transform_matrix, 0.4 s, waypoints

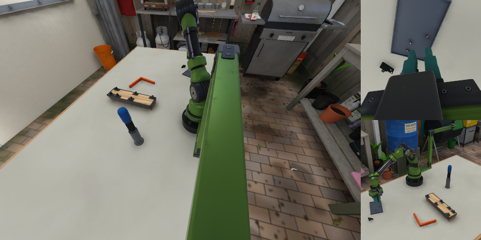R 128 -460 75, 0 0 -100, -11 99 0, 18. Camera -3 427 540, 14 -60 -78, -97 -23 0
matrix: -0.994 -0.109 -0.001 0.128 -0.109 0.994 0.003 -0.460 0.001 0.003 -1.000 0.075; gripper: 0.018

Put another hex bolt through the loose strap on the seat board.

matrix: -0.992 -0.128 0.000 0.107 -0.128 0.992 -0.002 -0.487 0.000 -0.002 -1.000 0.058
